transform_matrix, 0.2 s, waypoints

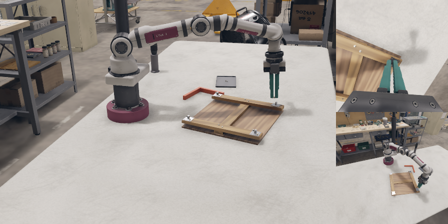R 561 172 829, 8 -5 -100, 99 12 7, 6. Camera 624 -1317 1419, -30 86 -41, 95 31 -4
matrix: -0.117 0.990 0.078 0.561 0.991 0.122 -0.055 0.172 -0.064 0.071 -0.995 0.829; gripper: 0.006

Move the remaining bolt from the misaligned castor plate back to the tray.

matrix: -0.117 0.990 0.077 0.561 0.991 0.121 -0.055 0.173 -0.064 0.070 -0.995 0.831; gripper: 0.000
